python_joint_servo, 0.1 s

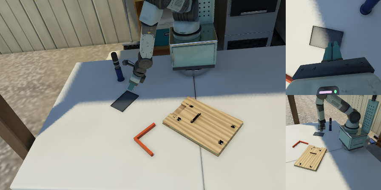R joints 18 51 -21 130 -130 16 19, 255 -353 841, -9 -51 -86, -98 18 -1, 6. Camera 1205 -51 1654, -72 -19 -67, -10 98 -16
arm.servo_j([0.319, 0.893, -0.373, 2.266, -2.266, 0.280, 0.339])
arm.gripper.move(0.006)

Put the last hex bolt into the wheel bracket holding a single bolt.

arm.servo_j([0.030, 0.963, -0.435, 2.321, -2.029, 0.433, 0.345])
arm.gripper.move(0.004)
